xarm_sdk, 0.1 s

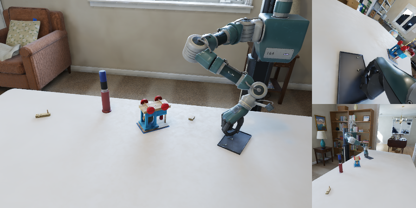R 504 -222 2, 7 -2 -100, 48 -87 5, 0, tips 18 40 106, 19 53 108, 7 44 69, -10 41 61, -22 40 56. Base. Camera 1393 -425 662, -85 -12 -51, -15 99 1
arm.set_servo_cartesian([503.8, -222.3, 2.2, 177.1, -3.1, 29.0])
arm.set_gripper_position(0)
arm.move_thumb(17.8, 39.8, 106.2)
arm.move_index(19.0, 52.5, 108.1)
arm.move_middle(6.8, 44.0, 69.3)
arm.move_ring(-9.7, 41.2, 61.2)
arm.move_little(-21.6, 39.6, 55.7)
base.move(0.0, 0.0, 0.0)

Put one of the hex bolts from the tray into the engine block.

arm.set_servo_cartesian([503.6, -222.2, 8.1, 177.1, -3.1, 29.0])
arm.set_gripper_position(1)
arm.move_thumb(17.4, 41.0, 105.1)
arm.move_index(19.0, 51.2, 107.0)
arm.move_middle(6.6, 44.0, 69.7)
arm.move_ring(-9.7, 41.3, 61.0)
arm.move_little(-21.4, 39.4, 56.3)
base.move(0.0, -0.2, 0.0)
